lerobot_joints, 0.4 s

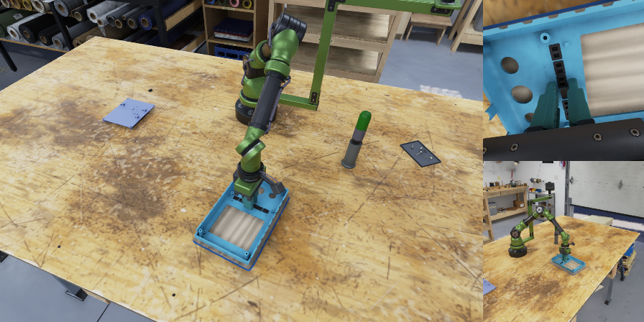R joints -41 45 -34 93 14 61 77, 443 136 788, -1 0 -100, 99 -14 -1, 17. Camera 924 304 1481, -65 -26 -72, -36 93 -2
{"j1.pos": -40.7, "j2.pos": 44.6, "j3.pos": -33.7, "j4.pos": 93.1, "j5.pos": 13.6, "j6.pos": 60.9, "j7.pos": 76.9, "grip.pos": 18}

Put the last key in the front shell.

{"j1.pos": -41.1, "j2.pos": 38.6, "j3.pos": -36.9, "j4.pos": 98.5, "j5.pos": 11.6, "j6.pos": 62.1, "j7.pos": 77.8, "grip.pos": 24}
